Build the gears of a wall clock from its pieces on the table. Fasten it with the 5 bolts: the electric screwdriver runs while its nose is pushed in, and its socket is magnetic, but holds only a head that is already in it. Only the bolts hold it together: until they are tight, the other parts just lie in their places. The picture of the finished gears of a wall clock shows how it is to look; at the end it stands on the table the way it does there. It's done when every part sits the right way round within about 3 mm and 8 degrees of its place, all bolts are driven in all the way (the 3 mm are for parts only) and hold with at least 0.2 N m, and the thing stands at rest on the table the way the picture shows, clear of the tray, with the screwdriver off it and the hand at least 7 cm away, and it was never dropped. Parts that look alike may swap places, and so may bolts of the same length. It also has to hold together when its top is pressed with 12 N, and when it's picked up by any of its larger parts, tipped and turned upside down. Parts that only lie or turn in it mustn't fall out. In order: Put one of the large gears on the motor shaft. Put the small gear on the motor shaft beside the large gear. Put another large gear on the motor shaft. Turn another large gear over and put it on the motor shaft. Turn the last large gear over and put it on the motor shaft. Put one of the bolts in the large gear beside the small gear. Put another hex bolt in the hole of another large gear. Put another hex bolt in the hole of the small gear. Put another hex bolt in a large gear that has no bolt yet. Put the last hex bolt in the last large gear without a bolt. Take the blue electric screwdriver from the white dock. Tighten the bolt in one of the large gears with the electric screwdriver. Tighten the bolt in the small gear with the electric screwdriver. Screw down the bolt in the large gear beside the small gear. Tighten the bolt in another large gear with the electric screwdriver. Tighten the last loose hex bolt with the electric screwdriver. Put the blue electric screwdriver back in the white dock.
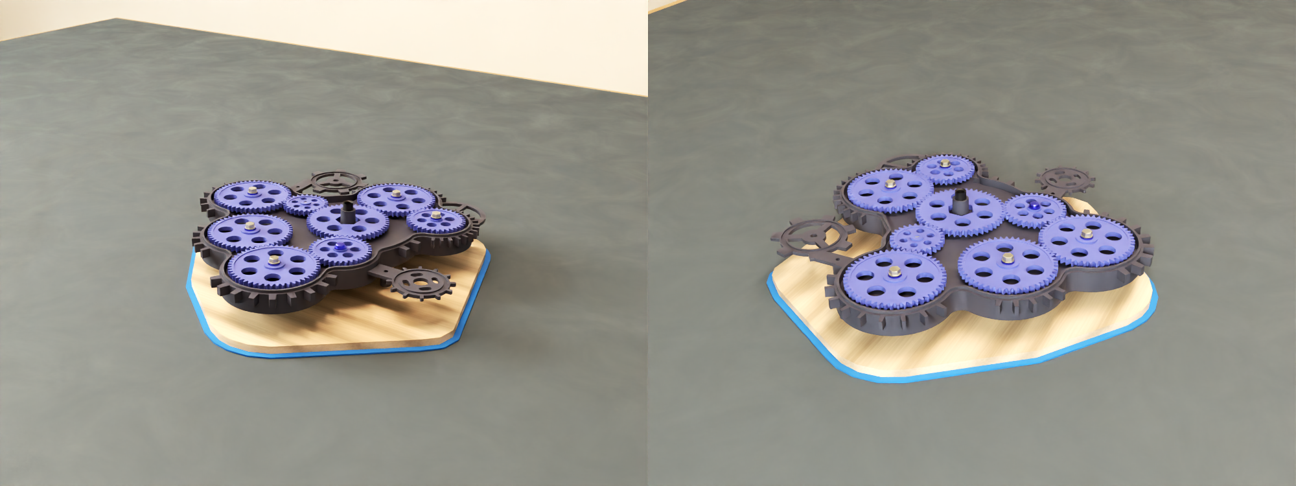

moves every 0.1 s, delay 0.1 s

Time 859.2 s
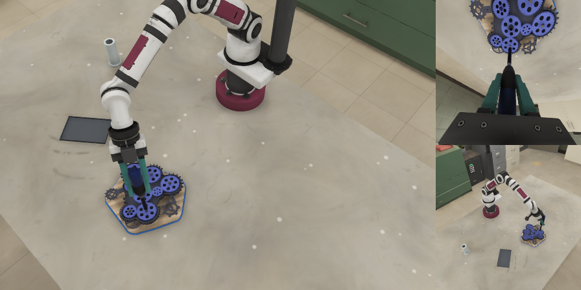C555 R455716364511588454597501526029

R515498522
R518499527
R520500529
R519501527
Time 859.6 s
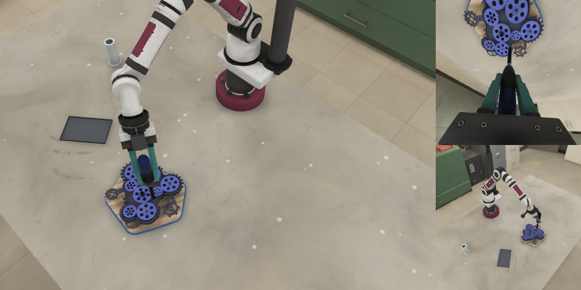C555 R460715372511587453597501525029

R517501523
R514502519
R511502515
R506502509
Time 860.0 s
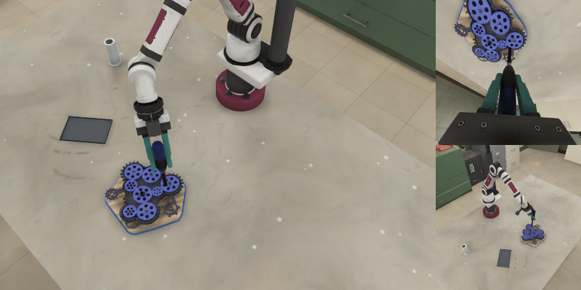C555 R468715381511588453597501525029

hold
hold
R500499500
hold
